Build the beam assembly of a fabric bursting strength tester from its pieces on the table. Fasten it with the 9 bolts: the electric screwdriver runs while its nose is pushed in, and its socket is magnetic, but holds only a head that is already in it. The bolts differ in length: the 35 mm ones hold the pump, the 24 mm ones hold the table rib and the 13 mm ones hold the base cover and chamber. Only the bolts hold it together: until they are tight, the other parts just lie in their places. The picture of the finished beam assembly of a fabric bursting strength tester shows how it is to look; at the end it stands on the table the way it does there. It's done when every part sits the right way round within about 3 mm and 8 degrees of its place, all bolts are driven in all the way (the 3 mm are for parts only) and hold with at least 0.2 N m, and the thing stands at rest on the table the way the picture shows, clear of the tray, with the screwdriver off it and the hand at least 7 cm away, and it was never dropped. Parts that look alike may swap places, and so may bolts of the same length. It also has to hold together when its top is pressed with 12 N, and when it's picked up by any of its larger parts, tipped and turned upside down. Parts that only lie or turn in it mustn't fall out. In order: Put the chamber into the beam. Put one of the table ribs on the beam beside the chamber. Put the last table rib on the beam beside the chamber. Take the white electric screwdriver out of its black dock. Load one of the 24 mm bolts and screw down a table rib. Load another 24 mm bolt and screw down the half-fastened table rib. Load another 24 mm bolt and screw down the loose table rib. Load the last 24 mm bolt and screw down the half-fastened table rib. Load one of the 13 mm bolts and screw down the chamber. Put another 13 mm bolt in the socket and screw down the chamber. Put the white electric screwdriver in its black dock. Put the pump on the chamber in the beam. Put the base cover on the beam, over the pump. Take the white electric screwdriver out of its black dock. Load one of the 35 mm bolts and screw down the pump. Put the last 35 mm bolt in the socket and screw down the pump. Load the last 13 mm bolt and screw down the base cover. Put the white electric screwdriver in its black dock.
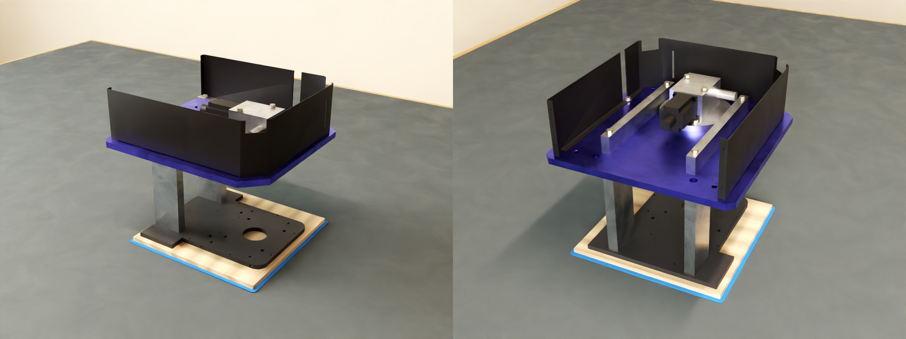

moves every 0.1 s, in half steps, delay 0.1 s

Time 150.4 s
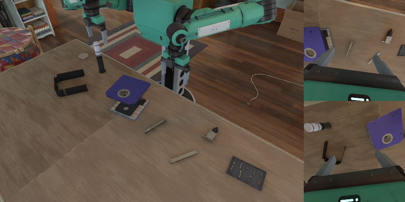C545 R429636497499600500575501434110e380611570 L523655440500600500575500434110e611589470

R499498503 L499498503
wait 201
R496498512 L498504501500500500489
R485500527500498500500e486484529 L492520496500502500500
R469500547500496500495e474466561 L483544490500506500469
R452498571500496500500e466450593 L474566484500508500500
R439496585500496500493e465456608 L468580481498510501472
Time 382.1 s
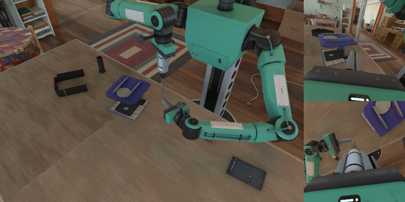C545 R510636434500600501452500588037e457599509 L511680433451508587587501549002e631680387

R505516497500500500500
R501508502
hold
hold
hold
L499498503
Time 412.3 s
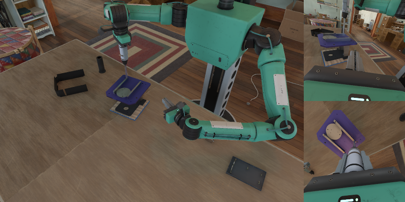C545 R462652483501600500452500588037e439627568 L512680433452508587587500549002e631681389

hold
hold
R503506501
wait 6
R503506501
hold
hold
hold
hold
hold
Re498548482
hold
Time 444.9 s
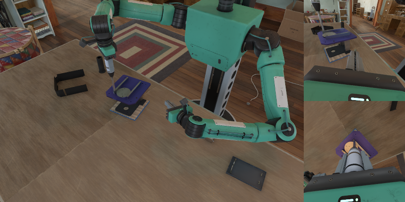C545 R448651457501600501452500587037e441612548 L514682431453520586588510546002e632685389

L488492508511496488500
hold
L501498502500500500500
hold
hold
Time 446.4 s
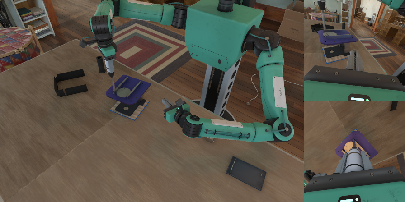C545 R448652456501600501452500587037e441613548 L512681432452517586587501549002e630685390

R501508502
hold
hold
hold
hold
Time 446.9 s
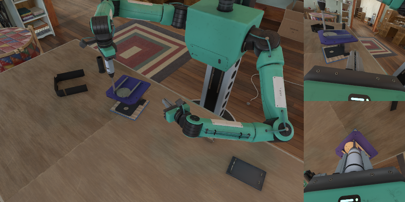C545 R448652456501600501452500587037e441613548 L512681432452517586587501549002e630685390

hold
R501508502
hold
hold
hold
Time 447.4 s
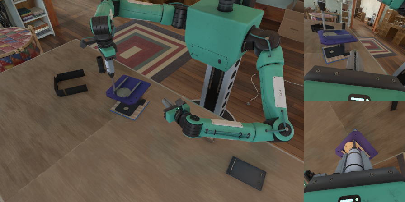C545 R448652456501600501451500587037e441613548 L512681432452517586587501549002e630685390

hold
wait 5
Re492566484
Le498494497
R499510503
hold
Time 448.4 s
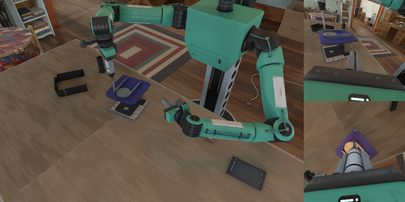C545 R448652456501600501451500587037e440620546 L512681432452517586587501549002e630685390

hold
hold
hold
hold
hold
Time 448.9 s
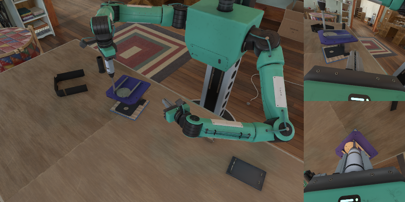C545 R448652456501600501452500587037e440620546 L512681432452517586587501549002e630684389

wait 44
R501496502
R501478502e504476495
R513464498
R532448493e509458484
R558456485e513450477
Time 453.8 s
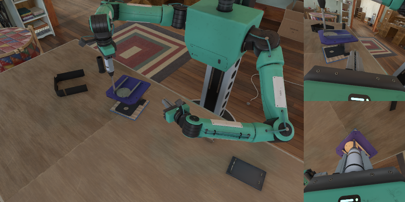C545 R448649456502600501452500588037e440617546 L511681432452517586587500549002e630684389

R580470475
R594482468e515472451
R599482464
R600478461
R601476460
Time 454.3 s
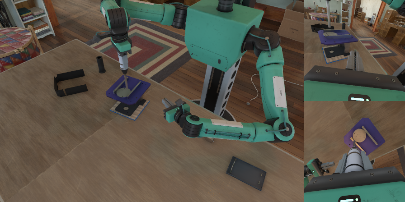C545 R468642449501600501452500588037e444607536 L512681432452517586587501549002e630684389

R601476460
R601478463
R601480463
R600482466
R591486470
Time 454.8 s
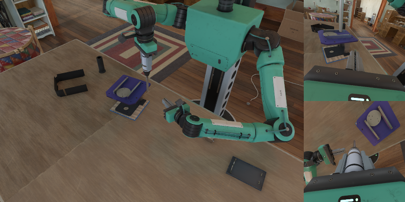C545 R495637438501600501452500588037e452601518 L512681432452517586587501549002e630684389

R572490475e534482450
R549502484
R527516494
R510520500 L499500503
hold
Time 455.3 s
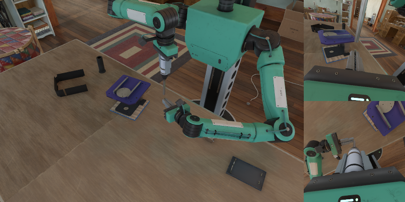C545 R512637432501600501452500588037e459598507 L512681432452517586587501549002e630684389

hold
R501496504
hold
hold
hold
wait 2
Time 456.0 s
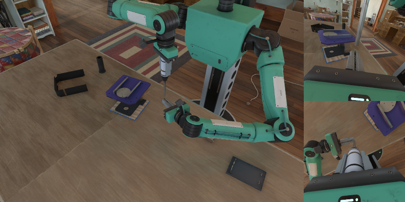C545 R512639432501600501452500588037e459598507 L512681432452517586587501549002e630684389

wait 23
R501500502
R501506502
R501512502
R503508501
R503504501
R501502502 L501496502
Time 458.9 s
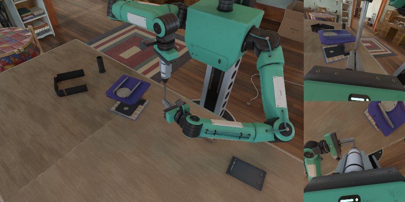C545 R512641432501600501452500587037e458600507 L512681432452517586587501549002e630684389

R499504503
R499504503
R501506504
R502508503
R502510503
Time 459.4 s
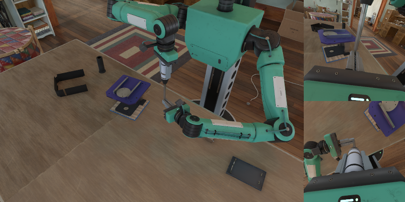C545 R512642432501600500452500588037e458600507 L512681432452517586587500549002e630684389

R502510503
R501510504
R502508506
hold
R502504503
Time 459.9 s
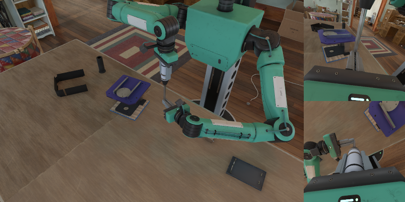C545 R512644432501600500452500587037e458601507 L512681432452517586587501549002e630684389

hold
R502500503
R502496503
R502496503
R502496503
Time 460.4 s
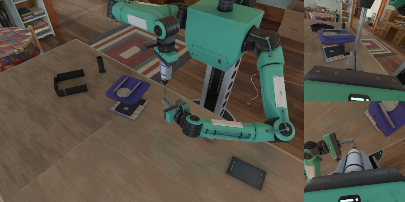C545 R512643432501600501452500587037e458601507 L512681432452517586587501549000e630684389

R502496503
hold
hold
hold
hold
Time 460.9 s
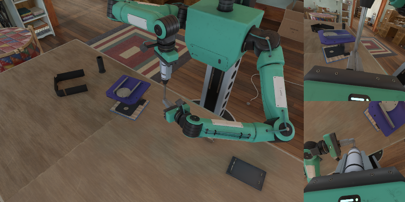C545 R512643432501600501452500587037e458600507 L512681432452517586587501549000e630684389

hold
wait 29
L499498503500500500515
L499498503500500500510
hold
hold
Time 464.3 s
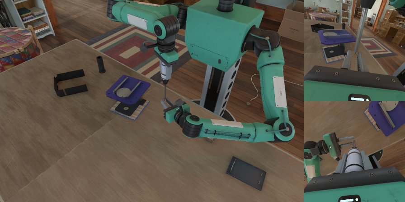C545 R512643432501600501452500587037e458601507 L512681432452517586587501549017e630684389

hold
hold
hold
hold
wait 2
R490496507 L507498493498500501500
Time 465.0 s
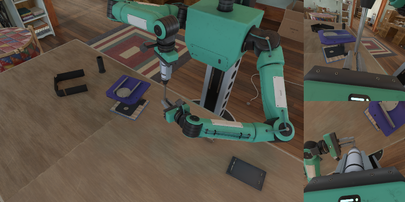C545 R512643432501600501452500587037e458601507 L512681432452517586587500549012e630684389

R471496517 L517496479498500504500
R448496533 L530496465487504513500
R429496548 L542502462475508527500
R416496557 L547506463464512536500
R412498560 L549512469459512542500
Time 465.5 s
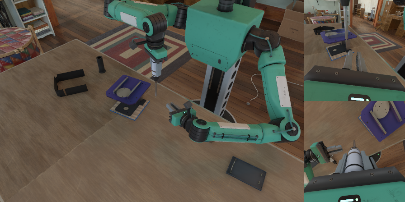C545 R500643439501600501452500588037e453602515 L519681424452521585588518544012e635683389

R408498560 L553514471455514545500
R405500560 L556514472455516545500
R404498558e476516582 L553512471457518544500
R401500557 L552510470457520544500e542490501
R411500553 L552510470457520544500
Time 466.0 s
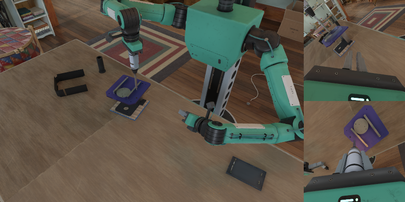C545 R475644454502600501452500587037e444607538 L532685416453535581575565516012e647682389

R424504549 L554512469456522542500
R447512536 L552512470458524541503
R473524521 L551510468458526541500
R491524508 L552508467458528541496
L552508467456528539500
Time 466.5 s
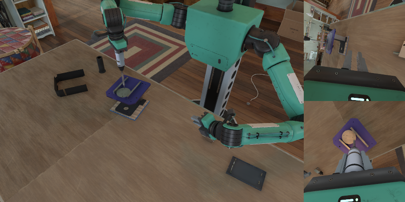C545 R460648464501600501452500587037e441612552 L546688407453548574543586472015e659680391

L552508470457530536500
L551510472457532536500
R501496502 L551512472459534535500
L551514472458534534500e535482505
L552514470458536534500
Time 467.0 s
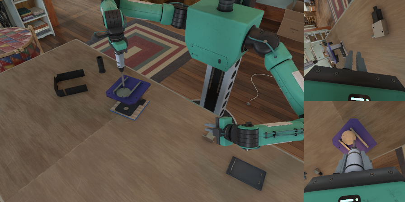C545 R460649464501600501452500588037e440613552 L559691399455560567501575434011e669677393

L551516468458538534500
L551516468459540533500
L552514470460540530500
L550510471459540528503
L549510472460542527500
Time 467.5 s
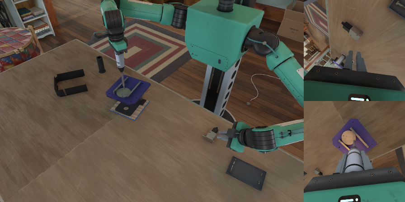C545 R460649464501600501452500587037e440613552 L573695390458570557457540419011e679672395

L550508471462544526496
L552508470461546524500
L552510470460546523500
L554512469460546523500
L553512471463548520500
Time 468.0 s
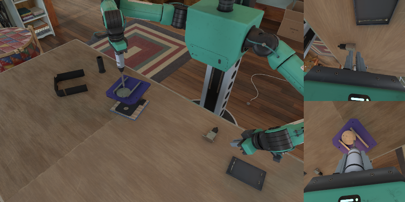C545 R460649463501600501452500587037e440613552 L586698381462580546422499438009e688666398

L554510473465550519500e531464510
L551510472464550517500
L549510469464550517500
L549512469464552515500
L551514468466552514500
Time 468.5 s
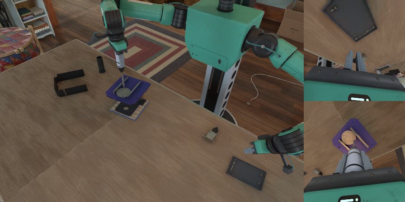C545 R460649464501600501452500587037e440613552 L599702373466588535406470483009e697656402

L551512468465552512500
L552510470466554511500
L551510472468552510500
L547514473471546507500
L533518480477534506500
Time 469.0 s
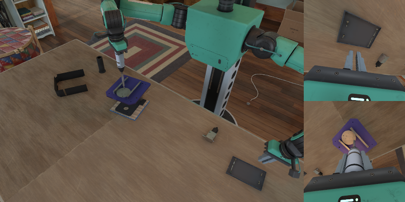C545 R460649463501600501452500587037e440613552 L613705364471593522415464538009e704642405

L517526489488518503500
L505522497
L501510502
L502500503498500501500
hold
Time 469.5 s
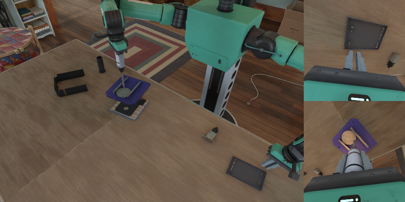C545 R460649463501600501452500588037e440613552 L616710362471594519421466550009e705638406

hold
hold
hold
hold
hold
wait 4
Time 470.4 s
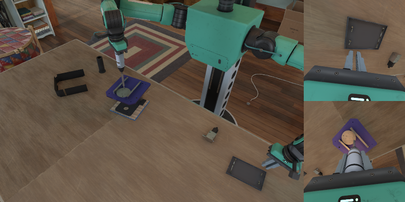C545 R460649463501600501452500588037e440613552 L616710362471594518421466551009e705636406

hold
hold
hold
hold
hold
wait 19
